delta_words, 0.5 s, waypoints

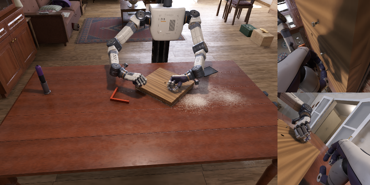R 33 780 1054, 57 78 -25, 71 -62 -32, 4, tips 18 33 106, 18 61 108, 7 44 74, -10 40 66, -21 39 60. L 214 805 1037, -59 47 -66, 68 -15 -72, 0, tips 18 -40 106, 19 -54 107, 6 -44 70, -10 -41 62, -21 -40 56. Base. Camera 856, 0 62 78, 100 0 0

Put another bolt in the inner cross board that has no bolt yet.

R right 0 close 1t500500500i500500500m500500500r500500499l500500500 L down 1 away 2 tipaway 0t500499499i500502499m500500500r500500500l500500500
